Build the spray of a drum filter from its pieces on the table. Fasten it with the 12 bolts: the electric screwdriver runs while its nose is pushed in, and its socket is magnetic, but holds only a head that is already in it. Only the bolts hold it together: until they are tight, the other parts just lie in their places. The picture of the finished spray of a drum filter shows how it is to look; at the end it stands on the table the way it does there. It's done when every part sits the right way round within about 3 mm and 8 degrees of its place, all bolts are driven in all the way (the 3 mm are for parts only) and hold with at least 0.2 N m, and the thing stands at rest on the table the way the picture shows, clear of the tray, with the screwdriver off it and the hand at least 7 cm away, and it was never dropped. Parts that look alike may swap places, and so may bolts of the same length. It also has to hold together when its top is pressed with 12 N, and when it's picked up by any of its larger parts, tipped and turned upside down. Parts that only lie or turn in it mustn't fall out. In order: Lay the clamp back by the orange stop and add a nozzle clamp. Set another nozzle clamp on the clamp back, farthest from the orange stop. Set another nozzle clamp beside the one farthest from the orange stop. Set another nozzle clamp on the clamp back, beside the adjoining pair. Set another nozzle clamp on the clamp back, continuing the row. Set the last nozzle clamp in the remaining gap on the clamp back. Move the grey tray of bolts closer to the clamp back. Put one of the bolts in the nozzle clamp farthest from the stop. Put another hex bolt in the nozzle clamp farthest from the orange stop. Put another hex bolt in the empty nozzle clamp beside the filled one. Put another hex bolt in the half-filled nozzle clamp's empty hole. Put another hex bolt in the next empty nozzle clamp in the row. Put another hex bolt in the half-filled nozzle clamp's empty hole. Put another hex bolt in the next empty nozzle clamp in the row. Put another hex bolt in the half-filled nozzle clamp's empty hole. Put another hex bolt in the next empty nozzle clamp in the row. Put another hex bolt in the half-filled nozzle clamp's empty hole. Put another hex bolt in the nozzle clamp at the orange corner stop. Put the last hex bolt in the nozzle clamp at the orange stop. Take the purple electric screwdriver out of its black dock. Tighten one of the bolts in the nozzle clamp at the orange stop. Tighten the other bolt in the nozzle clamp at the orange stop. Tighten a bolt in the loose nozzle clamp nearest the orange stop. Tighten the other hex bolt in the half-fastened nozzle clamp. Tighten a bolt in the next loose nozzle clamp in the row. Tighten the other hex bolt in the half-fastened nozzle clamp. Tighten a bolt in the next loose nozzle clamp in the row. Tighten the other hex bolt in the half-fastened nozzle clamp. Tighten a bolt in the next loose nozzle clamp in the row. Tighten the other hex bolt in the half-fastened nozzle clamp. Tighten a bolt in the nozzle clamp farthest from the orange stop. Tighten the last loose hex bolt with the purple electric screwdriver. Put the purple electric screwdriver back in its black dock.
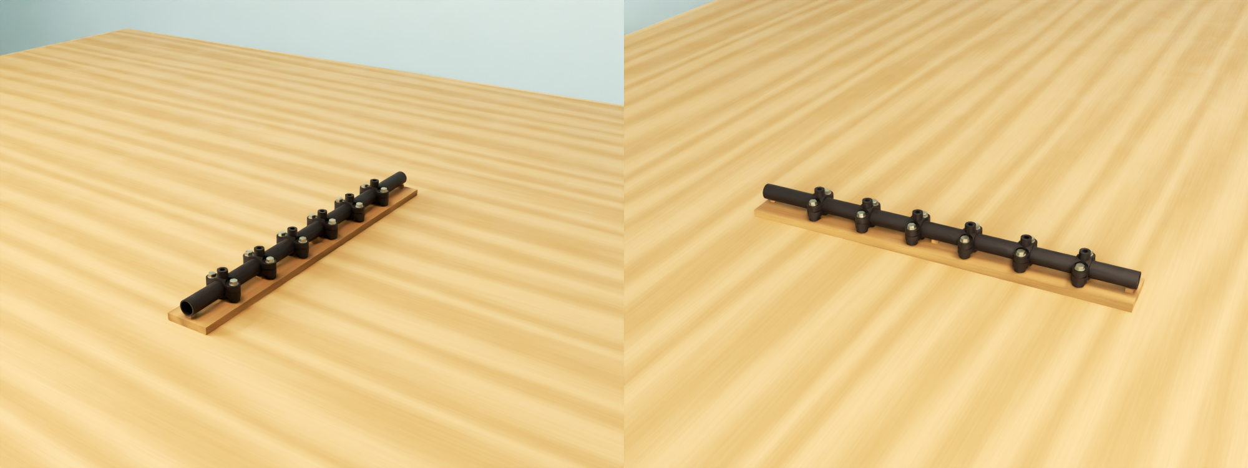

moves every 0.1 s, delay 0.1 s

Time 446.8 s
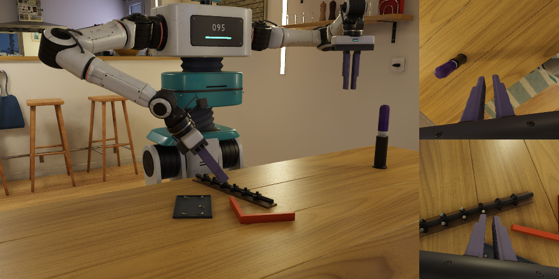C511 R506574505558581510517500402013e401486507 L621520588500600500400500500015e619475659

R475499458500516501500
R477507460500515501500
R482514471500513500500
R488519481499510500500
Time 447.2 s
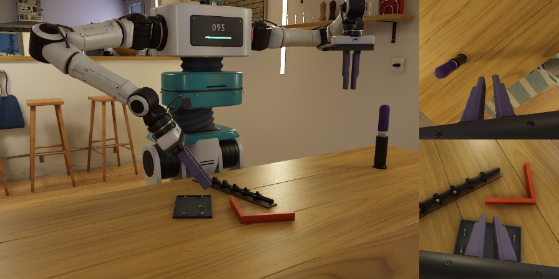C511 R497577490558581498496500400013e395485511 L621520588500600500400500500015e619475659

R494519490499506500500
R499515497
R500509499500501500500
R500504500
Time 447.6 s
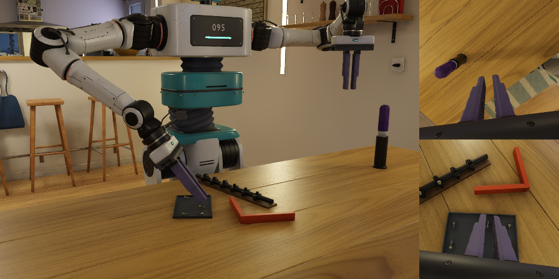C511 R497583488558581496492500400013e396487510 L621520588500600500400500500015e619475659

hold
hold
R500500500
hold
